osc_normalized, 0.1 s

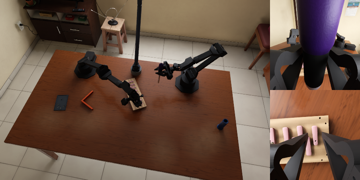R 350 91 47, -16 30 -94, 88 48 0, 28. L 180 188 258, 37 -93 1, -93 -37 0, 29. Camera 1114 200 1395, -54 -10 -83, -18 98 -1

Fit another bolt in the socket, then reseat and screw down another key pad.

[-0.002, -0.004, -0.040, -0.010, 0.007, -0.002, 0.15, 0.000, 0.000, 0.000, 0.000, 0.000, 0.000, 0.41]
